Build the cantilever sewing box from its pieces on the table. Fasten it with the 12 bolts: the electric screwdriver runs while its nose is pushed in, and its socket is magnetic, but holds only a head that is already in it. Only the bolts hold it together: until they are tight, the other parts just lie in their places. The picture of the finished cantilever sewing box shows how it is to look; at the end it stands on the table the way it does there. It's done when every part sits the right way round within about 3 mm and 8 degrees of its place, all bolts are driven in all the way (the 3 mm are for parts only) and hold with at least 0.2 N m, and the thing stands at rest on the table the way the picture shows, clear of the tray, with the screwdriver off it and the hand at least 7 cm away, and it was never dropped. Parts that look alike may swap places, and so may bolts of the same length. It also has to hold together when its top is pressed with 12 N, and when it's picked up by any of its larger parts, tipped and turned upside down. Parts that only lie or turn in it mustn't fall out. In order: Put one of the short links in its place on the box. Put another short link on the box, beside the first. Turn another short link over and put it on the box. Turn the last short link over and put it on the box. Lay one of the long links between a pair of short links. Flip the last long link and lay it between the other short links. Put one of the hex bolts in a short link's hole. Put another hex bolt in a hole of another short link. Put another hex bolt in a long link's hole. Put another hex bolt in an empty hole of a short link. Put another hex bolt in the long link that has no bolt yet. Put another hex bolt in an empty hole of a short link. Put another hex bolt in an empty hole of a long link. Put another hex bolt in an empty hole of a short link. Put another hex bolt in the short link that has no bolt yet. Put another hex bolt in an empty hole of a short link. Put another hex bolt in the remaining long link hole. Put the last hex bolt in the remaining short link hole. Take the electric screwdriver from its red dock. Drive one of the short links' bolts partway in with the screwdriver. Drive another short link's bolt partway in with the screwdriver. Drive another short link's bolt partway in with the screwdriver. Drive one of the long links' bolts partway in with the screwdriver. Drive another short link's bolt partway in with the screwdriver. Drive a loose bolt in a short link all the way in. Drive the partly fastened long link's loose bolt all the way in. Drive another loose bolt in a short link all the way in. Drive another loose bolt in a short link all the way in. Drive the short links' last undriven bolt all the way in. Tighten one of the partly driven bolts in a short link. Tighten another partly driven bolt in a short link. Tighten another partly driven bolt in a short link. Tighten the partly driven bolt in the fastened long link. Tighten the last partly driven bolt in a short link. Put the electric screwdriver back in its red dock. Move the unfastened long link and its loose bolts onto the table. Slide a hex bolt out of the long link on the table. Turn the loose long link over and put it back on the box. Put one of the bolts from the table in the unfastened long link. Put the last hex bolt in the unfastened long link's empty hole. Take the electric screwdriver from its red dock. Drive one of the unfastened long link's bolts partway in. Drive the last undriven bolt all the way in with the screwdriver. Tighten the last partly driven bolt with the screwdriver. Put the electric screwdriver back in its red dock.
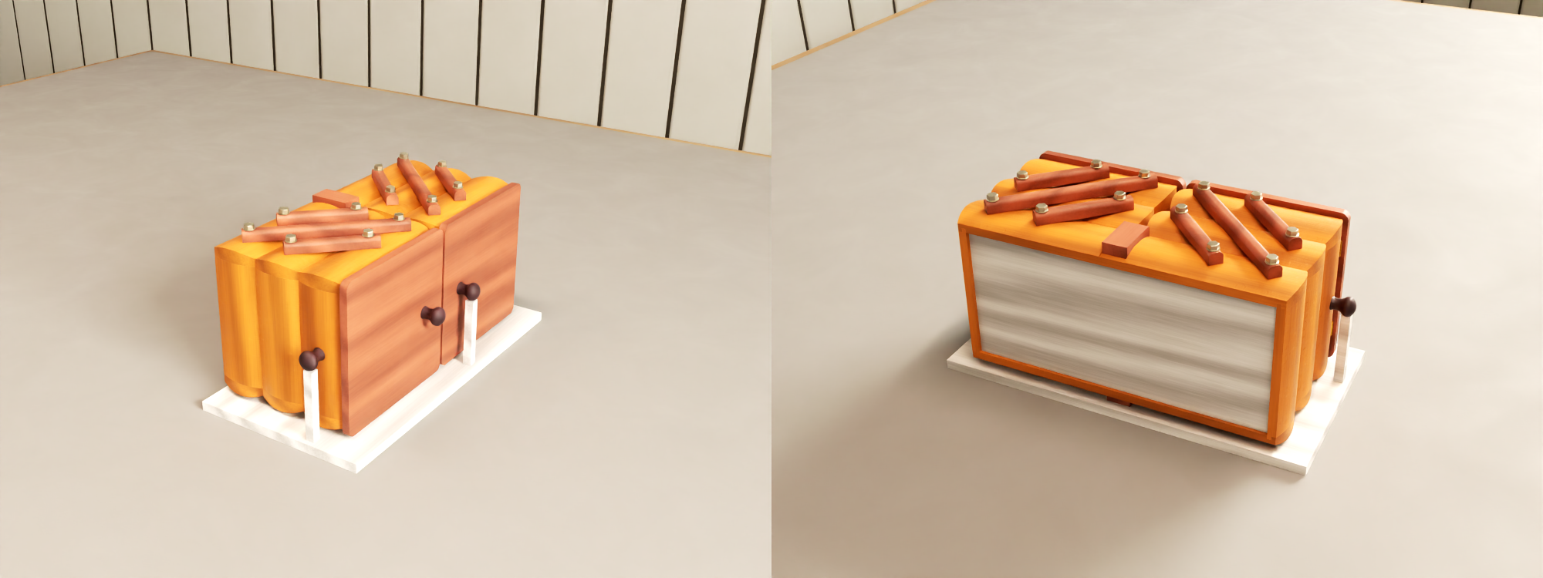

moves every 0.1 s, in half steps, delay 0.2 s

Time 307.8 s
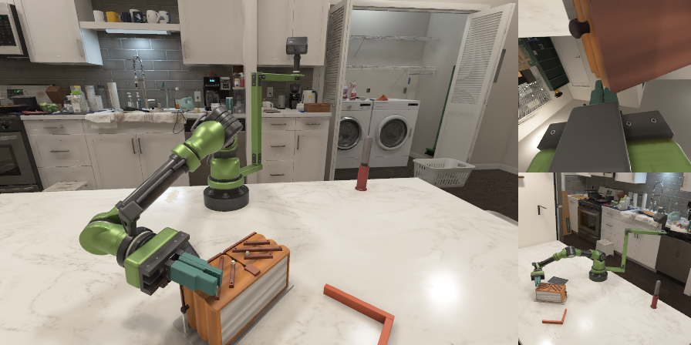C519 R484573327592514465536496593006e478526396

hold
R498500500
R498500498
R497502496
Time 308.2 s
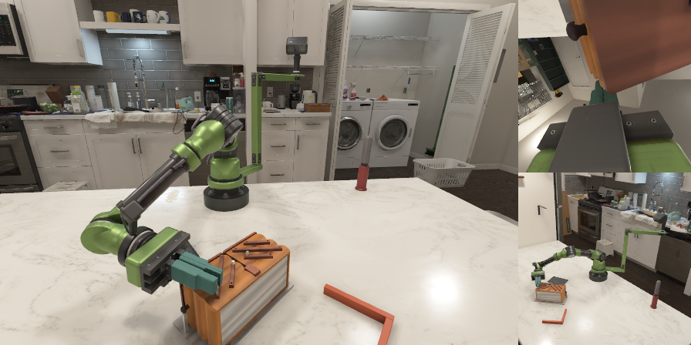C519 R484574328592514464536495593006e478525396

R501502496
R504500499
R505500503
R501500506
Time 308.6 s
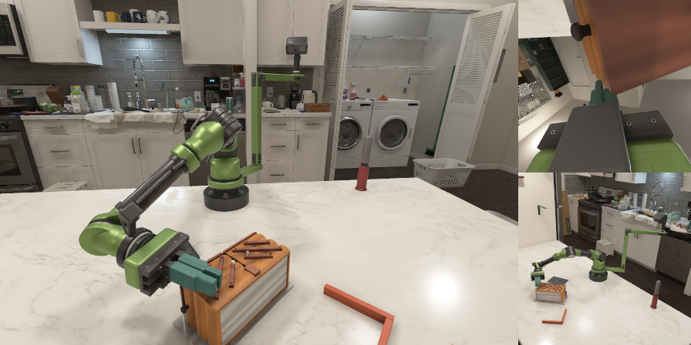C519 R484574328592514465536496593006e478526396

hold
R500500500
R499500496
hold
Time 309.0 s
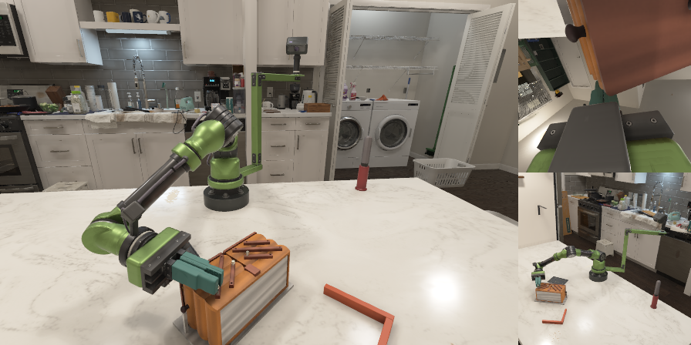C519 R484574328592514464536496593006e478525396

hold
hold
hold
hold
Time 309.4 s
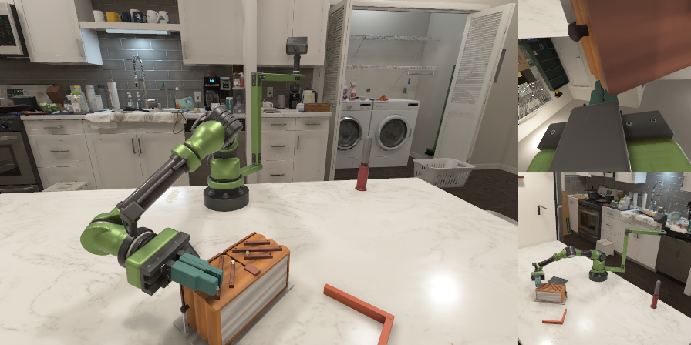C519 R484574328592514465536496593006e478526396

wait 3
R500502500
R500506500
R500506500
R500504500
R500504500
R500504500
